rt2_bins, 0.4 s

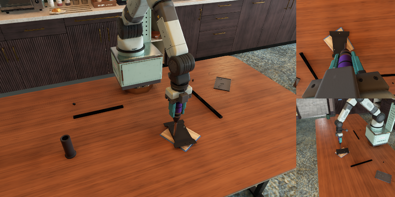R 496 18 927, 0 0 -100, 10 -99 0, 37. Camera 1099 -329 1505, -76 28 -59, 35 94 -1

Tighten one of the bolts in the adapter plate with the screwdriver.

0 127 128 126 128 128 128 182
